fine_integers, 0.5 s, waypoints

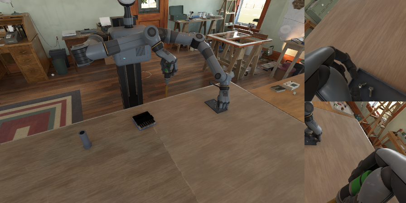R 515 83 350, 0 0 -100, 76 65 0, 26, tips 17 18 124, 25 60 125, 6 61 124, -14 42 56. L 591 475 19, 0 -1 -100, -89 46 0, 5, tips 17 -31 108, 25 -61 109, 6 -44 75, -13 -40 67. Base. Camera 1181 -288 722, -74 30 -60, 38 92 -2
51479,8285,34963,13185,28474,-26,2649,1675,1765,12358,2467,6015,12529,560,6113,12437,-1353,4245,5610,59059,47508,1890,16302,-26784,62,473,1711,-3145,10761,2525,-6131,10904,560,-4404,7489,-1312,-4045,6676,0,0,0

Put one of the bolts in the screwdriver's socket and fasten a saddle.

51449,8285,35076,13182,28472,-36,1185,1947,4754,11563,2365,4794,12116,560,4516,11636,-1340,4231,5642,58613,46758,1108,16885,-26454,87,438,1720,-3152,10762,2500,-6082,10921,560,-4406,7500,-1320,-4044,6686,12,-6,3
